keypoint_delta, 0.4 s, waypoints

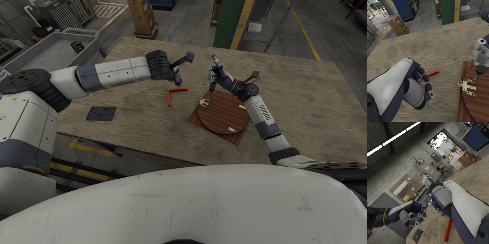R 93 378 468, -98 -10 -16, -15 -17 98, 0, tips 68 94 80, 22 37 67, 6 32 60, -11 29 57, -27 37 69. L -13 429 461, 34 94 4, 13 0 -99, 0, tips 18 -37 106, 19 -57 108, 6 -43 74, -10 -40 66, -21 -39 59. Base. Camera 606, 0 87 50, 100 0 0

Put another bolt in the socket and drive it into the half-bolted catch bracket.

R500503500500499499500499498t496502500i500501496m500504497r500502496l500501497 L500500499t500501500i499500500m501500500r500499500l500500500 B500500500
